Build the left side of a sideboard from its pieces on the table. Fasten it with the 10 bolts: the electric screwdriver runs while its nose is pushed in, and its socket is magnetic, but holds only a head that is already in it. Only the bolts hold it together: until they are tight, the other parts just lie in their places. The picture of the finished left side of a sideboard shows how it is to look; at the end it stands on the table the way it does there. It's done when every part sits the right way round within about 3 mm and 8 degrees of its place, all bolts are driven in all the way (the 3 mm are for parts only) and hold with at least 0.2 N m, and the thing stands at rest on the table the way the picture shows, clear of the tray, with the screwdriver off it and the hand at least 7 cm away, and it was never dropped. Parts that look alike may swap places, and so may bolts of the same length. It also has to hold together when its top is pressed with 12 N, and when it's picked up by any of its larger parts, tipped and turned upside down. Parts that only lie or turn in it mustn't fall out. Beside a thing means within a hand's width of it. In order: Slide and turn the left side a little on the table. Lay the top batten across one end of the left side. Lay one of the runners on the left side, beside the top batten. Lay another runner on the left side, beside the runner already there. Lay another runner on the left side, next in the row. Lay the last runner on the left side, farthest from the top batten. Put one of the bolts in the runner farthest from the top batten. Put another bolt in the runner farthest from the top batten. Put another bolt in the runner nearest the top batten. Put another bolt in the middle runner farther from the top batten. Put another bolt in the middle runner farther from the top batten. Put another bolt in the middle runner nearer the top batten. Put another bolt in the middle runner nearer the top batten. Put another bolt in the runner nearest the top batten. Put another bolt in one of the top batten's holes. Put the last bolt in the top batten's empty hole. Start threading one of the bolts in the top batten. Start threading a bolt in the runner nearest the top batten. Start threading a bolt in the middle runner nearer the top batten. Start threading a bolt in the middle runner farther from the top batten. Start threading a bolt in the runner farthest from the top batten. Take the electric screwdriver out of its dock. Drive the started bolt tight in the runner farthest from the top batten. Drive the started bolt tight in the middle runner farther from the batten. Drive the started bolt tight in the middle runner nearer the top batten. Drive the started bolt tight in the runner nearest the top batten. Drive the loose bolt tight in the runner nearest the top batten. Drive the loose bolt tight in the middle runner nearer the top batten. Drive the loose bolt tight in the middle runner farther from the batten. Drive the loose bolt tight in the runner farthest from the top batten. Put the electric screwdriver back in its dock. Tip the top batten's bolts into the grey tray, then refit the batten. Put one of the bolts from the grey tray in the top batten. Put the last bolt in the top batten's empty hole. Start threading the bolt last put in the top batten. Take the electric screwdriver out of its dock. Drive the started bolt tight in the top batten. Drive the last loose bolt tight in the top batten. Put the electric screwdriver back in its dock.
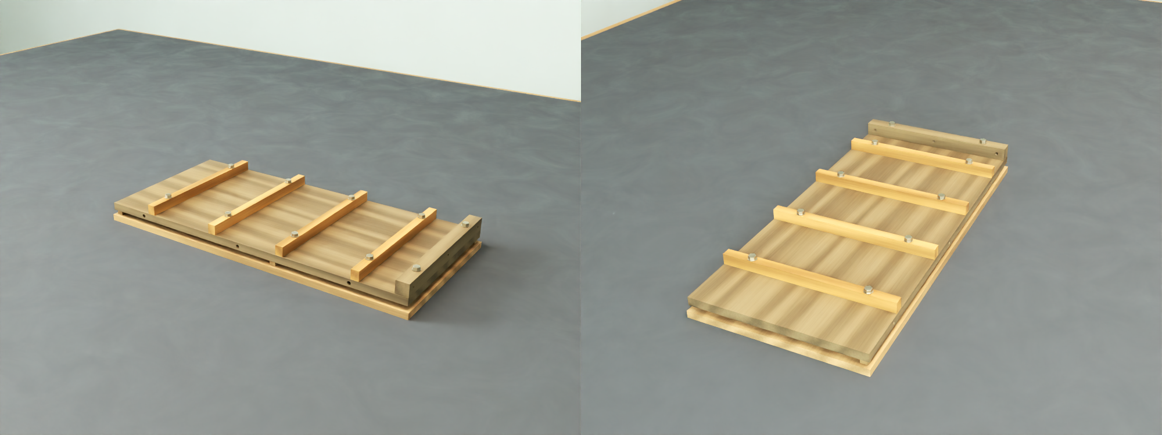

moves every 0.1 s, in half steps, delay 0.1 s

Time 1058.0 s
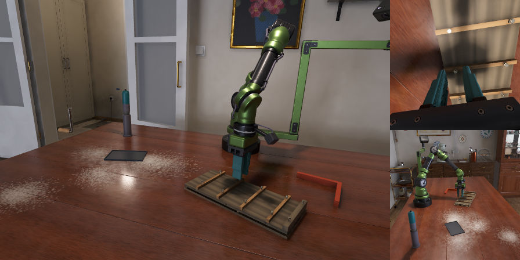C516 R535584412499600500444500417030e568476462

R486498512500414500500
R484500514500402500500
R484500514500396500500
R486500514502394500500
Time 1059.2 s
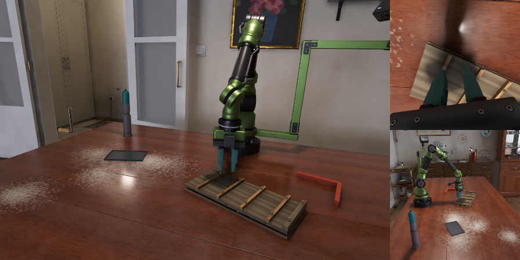C516 R525584421500600499599500511030e547470471

R488502512500418500500
R491504509502440500500e496500499
R495506503500468500500
R500506500500488500500
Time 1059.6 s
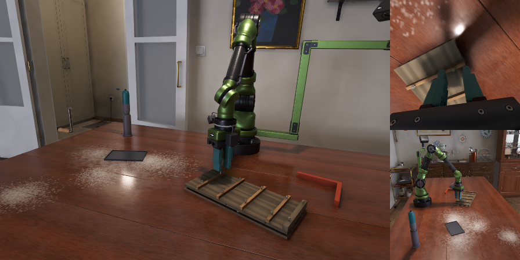C516 R522584423500600500578500562030e545470471

R500504500
hold
hold
hold
hold
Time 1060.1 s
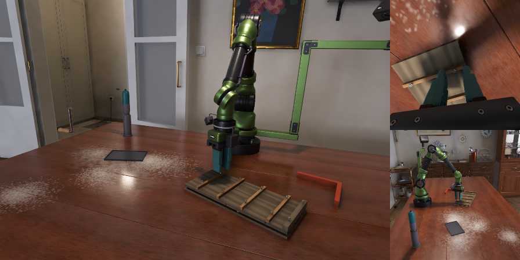C516 R522585423500600500577500564030e545470471

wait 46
R500500500500500500470
hold
hold
hold
hold
hold
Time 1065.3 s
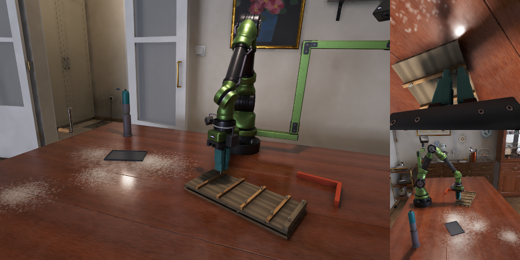C516 R522585423500600500577500564000e545470471

R498502502
R495504503
R495506505
R497506504
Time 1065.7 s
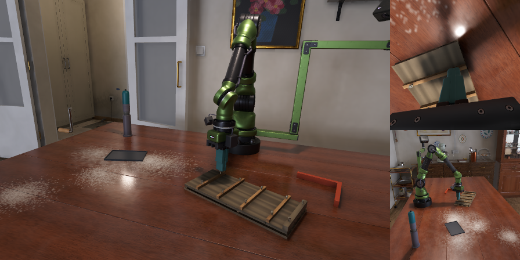C516 R522585423500600500577500564000e545471471

R500506502
R500506500
hold
hold
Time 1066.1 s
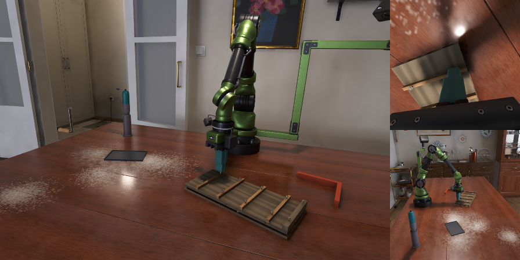C516 R522586423500600499577500564000e544471470

hold
R502506500
R504506501500512500500
R502506500500552500500
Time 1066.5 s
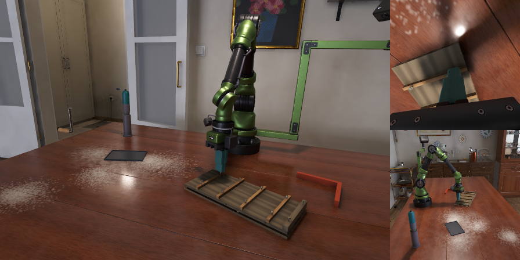C516 R522586423500600499577500564000e544471470

R502506502502588500500
R502506502502602500500
R500506502500604500500
R500506500500604500500
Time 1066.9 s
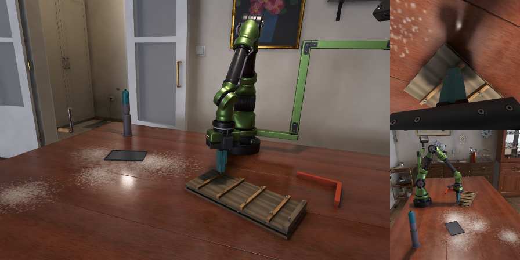C516 R522586423500600499600500504000e548471469

R500506500500604500500
R500506500500604500500
R500506502500604500500
R502506502500604498500
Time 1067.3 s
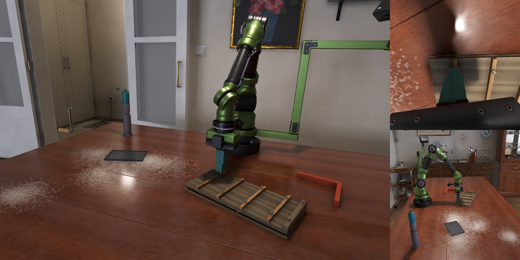C516 R522586423499600499580500440000e551471468

R502506502500604498500e529510482
R502506500502604500500
R502506500502604500500
R500506500500604500500
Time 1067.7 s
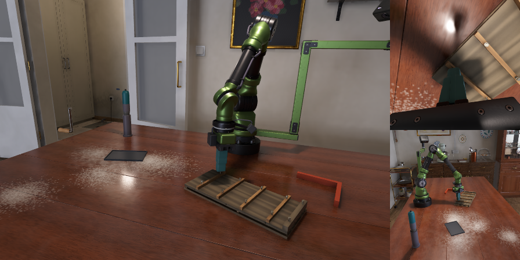C516 R522586423499600500504500400000e559473464

R500506500500604500500
R500506502500604500500
R500506502500590500500
R500502500500552500500
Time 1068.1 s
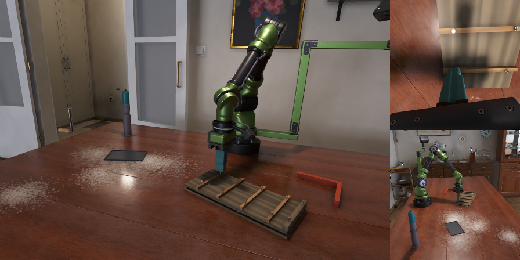C516 R522586423499600500439500421000e563475462

R502498500500504500500
R500498500500450500500
R500498500500414500500
R500498498500402500500
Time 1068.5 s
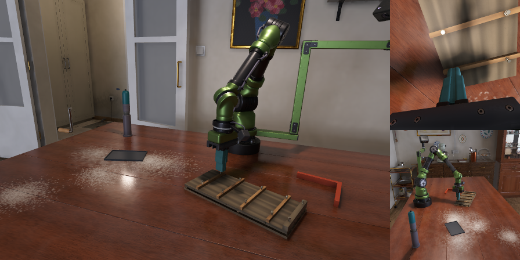C516 R522586424499600501435500424000e564475462

R500500500500400500500
R500500500500400500500
R500500500500400500500
R500500500500400500500
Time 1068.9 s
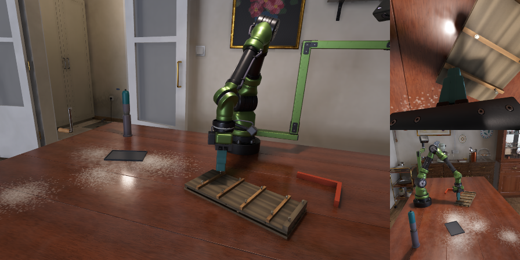C516 R522586423499600500505500400000e557473465

R500498500500400500500
R500498500500400500500
R500500500500400500500
R500500500500400500500
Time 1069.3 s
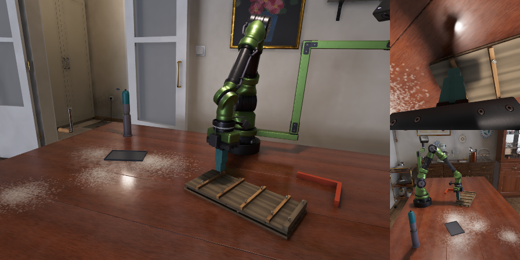C516 R522585423499600499580500439000e550471469

R500500500500400500500e489498504
R500500498500400500500
R500500500500400500500
R500500500500400500500
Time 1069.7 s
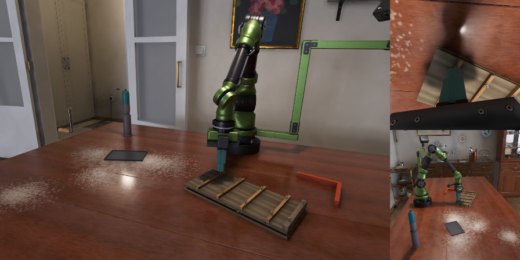C516 R522585423500600499599500512000e547471470

R500500500500400500500
R500500500500400500500
R500500500500400500500
R500500500500400500500
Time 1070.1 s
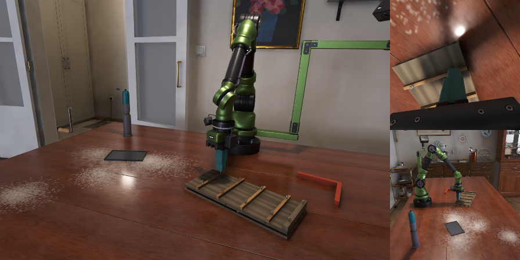C516 R522586423500600500563500577000e543470471

R500500500500412500500
R500504500500450500500
R500508500
R500506500
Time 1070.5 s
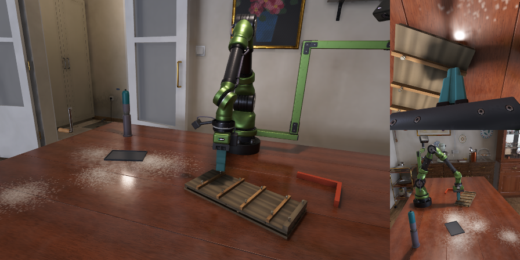C516 R522586423500600500518500598000e541471471

R502506500500514500500
R502506500500552500500
R500506502500586500500
R500506502500600500500
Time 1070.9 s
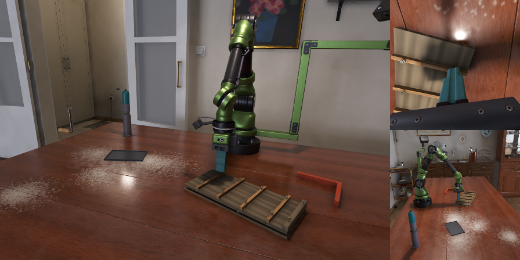C516 R522586423500600499542500591000e543471471

R502506502500604500500
R502506502502604500500
R500506502502604498500e522504487
R500506502500604498500
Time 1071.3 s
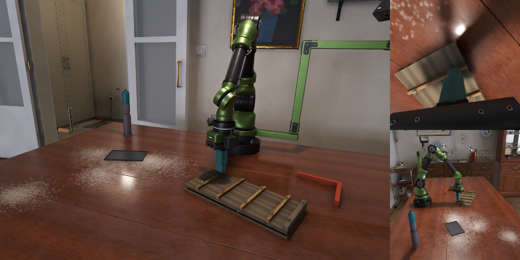C516 R522586423500600499593500537000e547471469

R502506502500602500500
R502506502500602500500
R500506502500604500500
R500506502502604500500
